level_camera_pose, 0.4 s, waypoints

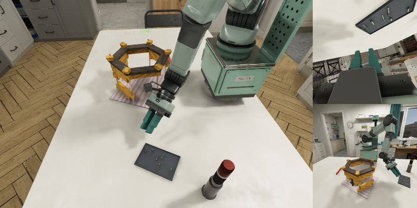R -38 490 352, -50 63 -60, 67 -16 -73, 20. Camera 584, -1 72 70, 100 1 0
R491623338450563440567484427020

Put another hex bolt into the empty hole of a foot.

R496636329457550425587500451020
